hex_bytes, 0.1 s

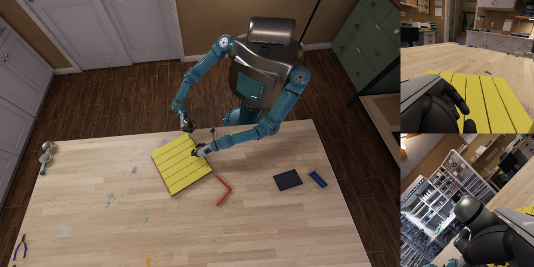R -70 924 494, 89 3 -45, -45 6 -89, 0, tips 35 64 103, 20 38 68, 6 37 67. L -99 1062 435, -59 67 45, 62 3 78, 3, tips 17 -34 106, 18 -60 108, 6 -43 74. Base. Camera 1157, -5 89 45, 100 6 0

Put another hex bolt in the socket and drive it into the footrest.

7E9801807800800800FFF800800800800800800800800800800800800800800800F88800800800800800800800800800800800800
